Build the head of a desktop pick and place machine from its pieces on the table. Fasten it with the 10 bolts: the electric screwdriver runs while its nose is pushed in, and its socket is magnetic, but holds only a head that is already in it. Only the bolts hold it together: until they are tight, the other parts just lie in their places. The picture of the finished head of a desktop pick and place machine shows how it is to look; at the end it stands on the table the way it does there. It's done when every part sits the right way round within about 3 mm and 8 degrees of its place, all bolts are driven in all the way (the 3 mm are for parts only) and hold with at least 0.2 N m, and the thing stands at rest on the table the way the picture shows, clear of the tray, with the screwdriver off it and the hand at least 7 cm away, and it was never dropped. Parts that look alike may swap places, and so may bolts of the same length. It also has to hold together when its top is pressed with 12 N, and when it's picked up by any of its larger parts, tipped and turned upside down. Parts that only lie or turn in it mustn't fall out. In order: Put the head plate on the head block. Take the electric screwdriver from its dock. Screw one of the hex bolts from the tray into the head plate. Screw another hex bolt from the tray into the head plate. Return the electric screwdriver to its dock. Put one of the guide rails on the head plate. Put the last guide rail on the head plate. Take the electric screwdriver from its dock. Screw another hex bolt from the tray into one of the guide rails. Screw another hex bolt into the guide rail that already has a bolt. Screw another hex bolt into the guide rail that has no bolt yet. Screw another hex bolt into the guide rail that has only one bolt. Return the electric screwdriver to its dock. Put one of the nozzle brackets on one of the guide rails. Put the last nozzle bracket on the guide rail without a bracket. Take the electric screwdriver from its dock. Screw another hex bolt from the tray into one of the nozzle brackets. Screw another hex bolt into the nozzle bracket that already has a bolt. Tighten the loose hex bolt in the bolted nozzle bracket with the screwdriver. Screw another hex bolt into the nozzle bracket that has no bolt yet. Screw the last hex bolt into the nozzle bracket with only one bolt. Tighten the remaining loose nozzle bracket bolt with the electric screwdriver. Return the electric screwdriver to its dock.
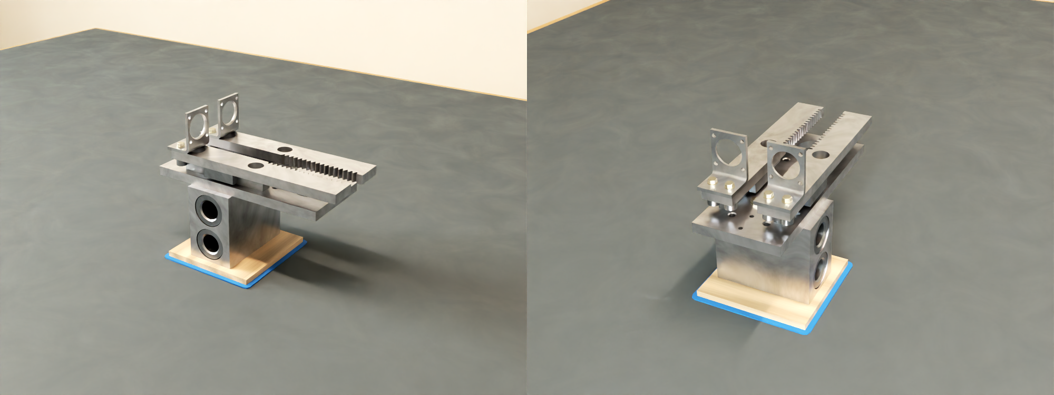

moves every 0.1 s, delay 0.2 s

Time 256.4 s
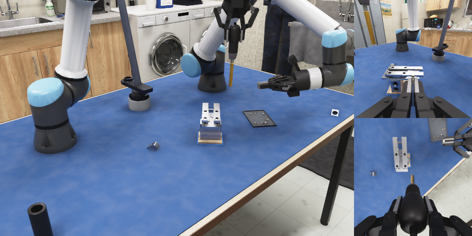C526 R549550499500600499599500490035 L578599522401515507507500600002

R538494534
R537495533501498499500
R535496531501498499500
R528499525
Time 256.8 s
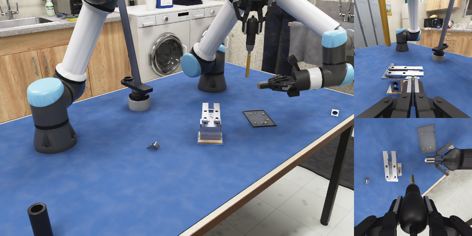C526 R566547514500600499600500492035 L578599522401515507507500600002

R520502518500499500500
R511505509
R503506503
R501504500501500500500
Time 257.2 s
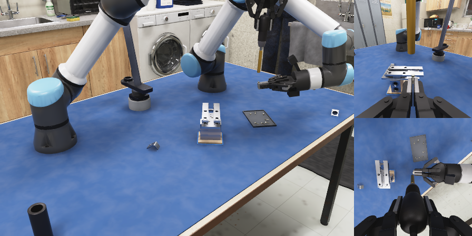C526 R575548522500600499600500494035 L578599522401515507507500600002

R500503499
hold
R500499500
hold
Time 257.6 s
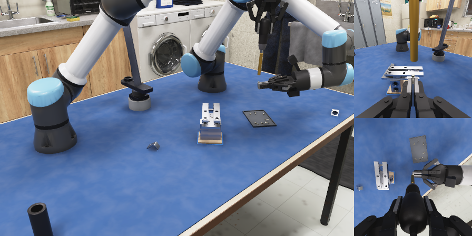C526 R575550522500600500600500494035 L578599522401515506507500600002

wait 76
R500499499
R500499498500500499500
R499502498
R499504500
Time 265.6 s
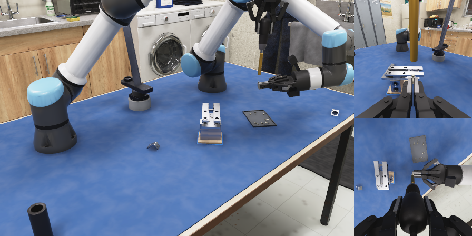C526 R575550522501600500600499494035 L578599522401515506507500600002

R500507500
R500508500
R500509500
R500508500
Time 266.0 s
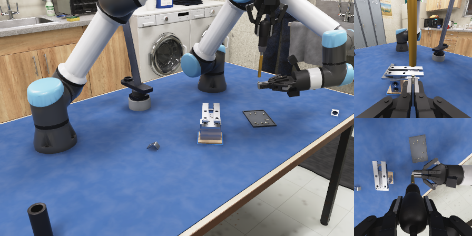C526 R575553522501600500600499494035 L578599522401515506507500600002

R500506500
R500505500
R500505500
R500505500
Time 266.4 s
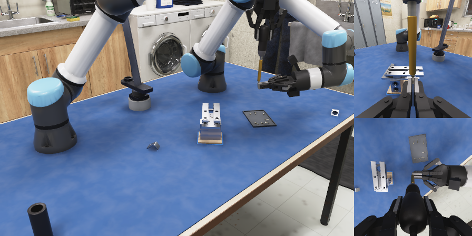C526 R575556522501600500600499494035 L578599522401515506507500600002

R500506500
R500507500
R500506500
hold
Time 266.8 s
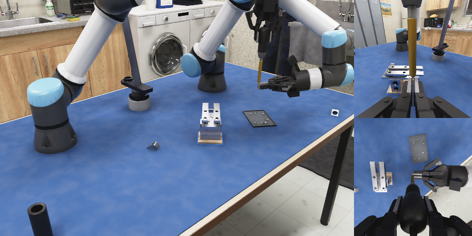C526 R575557522501600500600499494035 L578600522401515507507500600002

R501503500
R500501500
L500498501500500501500
hold
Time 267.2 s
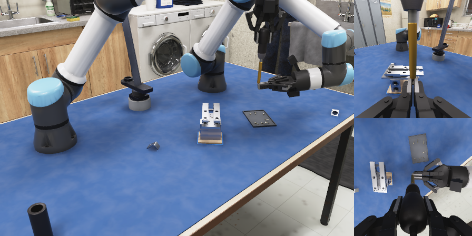C526 R575557522501600500600499494035 L578600522401515507507500600002

L500499500
hold
hold
hold
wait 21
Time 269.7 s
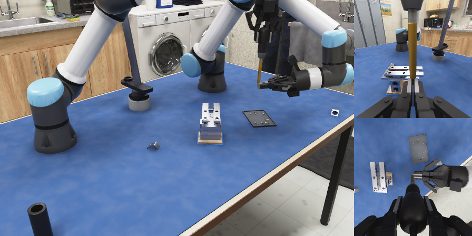C526 R575557522501600500600499494035 L578600522401515507507500600002

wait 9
L500499500500500501506
hold
hold
hold
L500501500
R499498500
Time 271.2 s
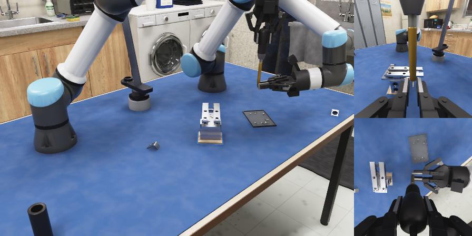C526 R575558522501600500600499494035 L578599522401514507507500600012

R497497500
R494496499 L502500500
R491497498 L504499500
R484500495 L509498500
